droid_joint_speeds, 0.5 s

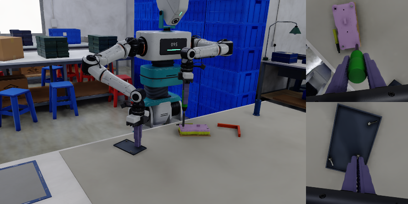R joints 53 71 -82 104 -109 68 -167, 378 -384 783, -1 0 -100, -39 92 0, 3. L joints 92 -1 -93 89 -88 87 -29, 377 -86 967, 0 0 -100, 87 -50 0, 32. Torso joints 408. Base. Camera 1428 -1003 1401, -79 53 -31, 55 83 3

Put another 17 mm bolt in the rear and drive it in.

[0.29, -0.67, 0.12, -0.49, 0.40, 0.86, 0.80, 0.97, 0.00, 0.00, 0.00, 0.00, 0.00, 0.00, 0.00, 1.00, 0.000, 0.000, 0.000, 0.000]
